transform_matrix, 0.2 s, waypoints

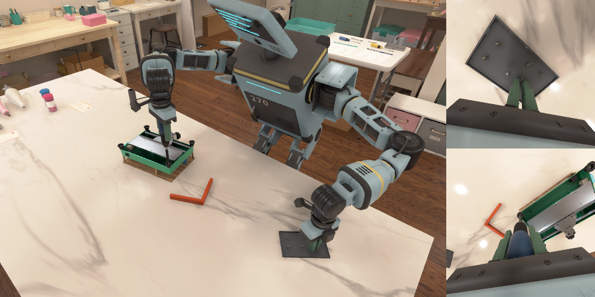R 598 -127 224, 1 0 -100, -18 -98 0, 34. L 510 454 15, 0 0 -100, -93 38 0, 7. Base. Camera 1126 597 827, -61 -52 -60, -65 76 1
right matrix: 0.984 -0.178 0.015 0.598 -0.178 -0.984 0.001 -0.127 0.014 -0.003 -1.000 0.224; gripper: 0.034
left matrix: -0.377 -0.926 -0.003 0.510 -0.926 0.377 0.000 0.454 0.001 0.003 -1.000 0.015; gripper: 0.007
base: 0.000 0.000 0.000

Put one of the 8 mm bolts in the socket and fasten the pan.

right matrix: 0.984 -0.178 0.013 0.598 -0.178 -0.984 0.002 -0.126 0.012 -0.004 -1.000 0.220; gripper: 0.000
left matrix: -0.377 -0.926 -0.003 0.510 -0.926 0.377 0.000 0.455 0.001 0.003 -1.000 0.015; gripper: 0.009
